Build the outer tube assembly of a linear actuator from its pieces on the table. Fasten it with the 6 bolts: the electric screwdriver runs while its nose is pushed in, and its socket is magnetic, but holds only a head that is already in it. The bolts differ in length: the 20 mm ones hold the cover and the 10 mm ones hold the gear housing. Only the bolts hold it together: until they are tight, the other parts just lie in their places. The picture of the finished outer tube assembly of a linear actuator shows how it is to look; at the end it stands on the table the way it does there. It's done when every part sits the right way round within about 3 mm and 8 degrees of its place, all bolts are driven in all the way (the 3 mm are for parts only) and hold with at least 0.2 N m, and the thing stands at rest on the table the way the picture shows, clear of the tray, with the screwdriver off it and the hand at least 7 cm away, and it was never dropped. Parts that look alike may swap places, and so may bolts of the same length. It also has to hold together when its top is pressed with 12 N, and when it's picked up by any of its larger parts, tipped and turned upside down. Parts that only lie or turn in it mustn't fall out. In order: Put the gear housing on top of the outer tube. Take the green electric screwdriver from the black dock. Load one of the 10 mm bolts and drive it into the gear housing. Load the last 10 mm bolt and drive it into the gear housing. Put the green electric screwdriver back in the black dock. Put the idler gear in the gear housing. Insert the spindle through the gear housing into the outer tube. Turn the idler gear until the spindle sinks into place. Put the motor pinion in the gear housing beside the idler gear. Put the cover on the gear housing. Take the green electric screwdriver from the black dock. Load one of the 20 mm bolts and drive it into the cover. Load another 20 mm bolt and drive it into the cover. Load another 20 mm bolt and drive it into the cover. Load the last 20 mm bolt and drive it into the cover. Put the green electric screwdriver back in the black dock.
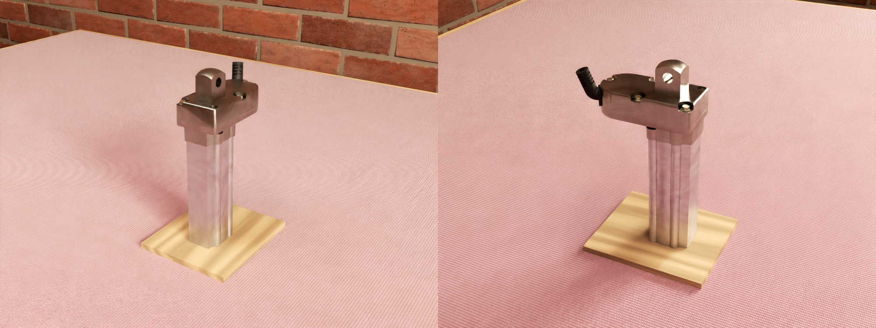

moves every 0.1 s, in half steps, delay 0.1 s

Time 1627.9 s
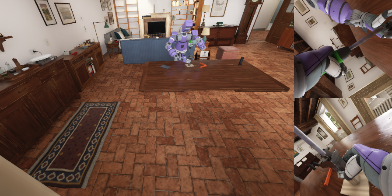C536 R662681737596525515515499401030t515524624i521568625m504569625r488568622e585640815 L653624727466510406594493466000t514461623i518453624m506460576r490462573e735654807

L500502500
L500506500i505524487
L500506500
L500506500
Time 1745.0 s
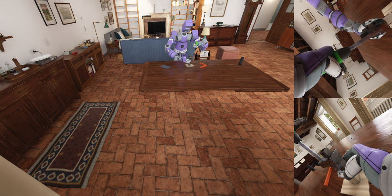C536 R662681738596526512513500401030t516526624i521570625m505571625r487571623e583650820 L672630725455511411589491454000t514461623i518453624m506460576r490461573e736660811

L499504498
L499502498
L500498500
L500492500
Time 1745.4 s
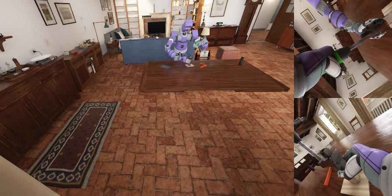C536 R662681738596526512513500401030t516526624i521570625m505571625r487571623e583650820 L672629725455511411589491454000t514461623i518453624m507460576r490461573e736660811

L500480500
L500462500
Rm499495498 L500436500
L500420500
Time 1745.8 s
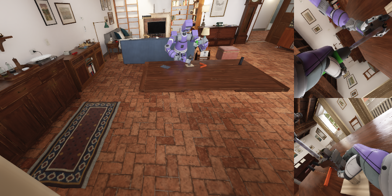C536 R662681738596526512513500401030t516526624i521570625m505571625r487571623e583650820 L672624725455510411589491454000t514461623i518453624m507460576r490461573e736658810

L498408501
L500406500
Rt499517495 L500418500
L500440500
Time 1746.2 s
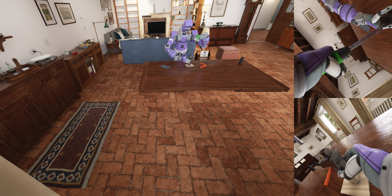C536 R662681738596525512513500401030t516526624i521570625m504571625r487571623e583650820 L672607725455510411589491454000t514461623i518453624m507460576r490461573e735646804

L500468500
hold
Rt498516495
hold
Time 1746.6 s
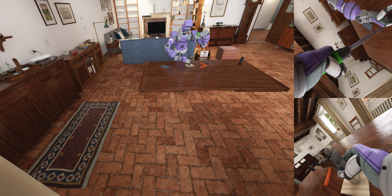C536 R662681738596525512513500401030t516526624i521570625m504571625r487571623e583650820 L672599725455511411589491454000t514461623i518453624m507460576r490461573e734640802

hold
Rt498517495r501497499
hold
hold
Rr500498500
hold
hold
Rr500497499
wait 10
Rr500498500
Rm501495499
hold
Rr501497499
hold
hold
Rr500498500
hold
hold
Rr500497499
hold
hold
Rr500498500
hold
hold
Rr500497499
Rt499517495
hold
Rr500498500
hold
hold
Rr500497499
hold
hold
hold
Rr501498500
hold
hold
Rr500497499
hold
hold
Rr500498500
hold
hold
Rr500497499
hold
hold
Rr500498500
hold
hold
Rr500497499
hold
hold
Rr500498500
hold
hold
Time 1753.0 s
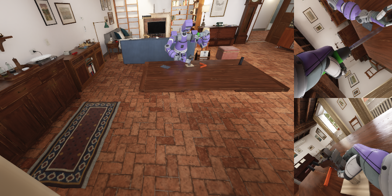C536 R662681738596526512513500401030t516526623i521570625m505571625r488572623e583650820 L672599725455510411589491454000t514461623i518453624m507460576r490461573e734640802

Rr500497499
hold
hold
hold
Rr501498500
hold
hold
hold
Rr500497499
hold
hold
Rr500498500
hold
hold
Rm499495498r500497499
hold
hold
Rm500495499r500498500
hold
hold
Rr500497499
hold
hold
Rr500498500
hold
hold
Rr500497499
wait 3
Rr500498500
hold
hold
Rr501497499
hold
hold
Rr500498500
hold
hold
Rr500497499
hold
hold
Rr500498500
hold
hold
Rr500497499
hold
Rt499510498i500495499m500497499r500498500
Rt500502500i500499500m500499500r500500501
Rt500499500i500501500m500501500r500501500
Rt500499500i500502500m500502500r500502500
Rt499498500i500502500m500502500r500503499
Rt500498500i500503500m500503500r500503500
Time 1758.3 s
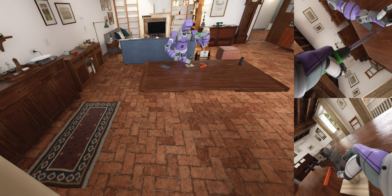C536 R662682738596526512513500401033t516524624i521572625m504572625r488573623e583650820 L672599725455510411589491454000t514461623i518453624m507460576r490461573e734640802

Rt499492500i500506500m500507500r500509499
Rt499492500m500505500r500506499
hold
Rm500501500
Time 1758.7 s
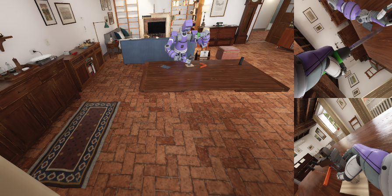C536 R662682738596526512513500401045t515518624i521578625m504578625r487580622e583650820 L672599725455510411589491454000t514461623i518453624m507460576r490461573e734640802

Rt500498500
Rr500499500
Rt500496500i500504500m500504500r500503500
Rt500494500i500507500m500506500r500505500
hold
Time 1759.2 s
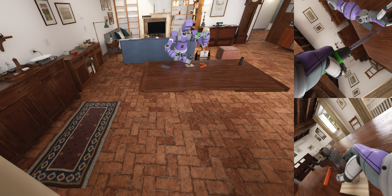C536 R662682738596526512513500401053t515513624i522581625m504581625r487582622e583650820 L672599725455510411589491454000t514461623i518453624m507460576r490461573e734640802

Rr500503500
hold
hold
R496498500t500496500i499503500m500503500r500503500
R481494498t500495500i499504500m500504500r500504500
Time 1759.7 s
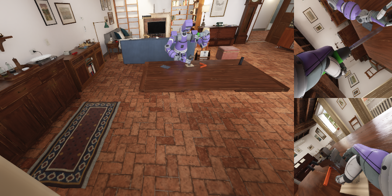C536 R662682738596526512513500401061t515509624i522585625m504585625r487586622e583650820 L672599725455510411589491454000t514461623i518453624m507460576r490461573e734640802

R462490496
R442484495
R429480492
R425478492
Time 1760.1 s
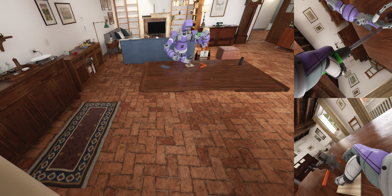C536 R655680737596526512513500401069t515504624i521589625m504589625r487589622e579648821 L672599725455510411589491454000t514461623i518453624m507460576r490461573e734640802

R428482493
R445486493
R464490495
R484496499
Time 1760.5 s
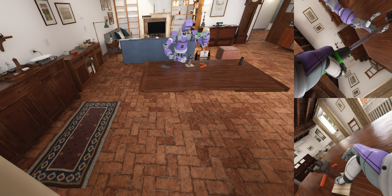C536 R640676735596526512513500401070t515504624i521589625m504589625r487589622e575645823 L672599725455510411589491454000t514461623i518453624m507460576r490461573e734640802

hold
R500500500
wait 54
Rt500499501i500501500m500499500
Rt500495501i499506501m500486496r500492499
Rt500490501i496511500m501463478r501468488
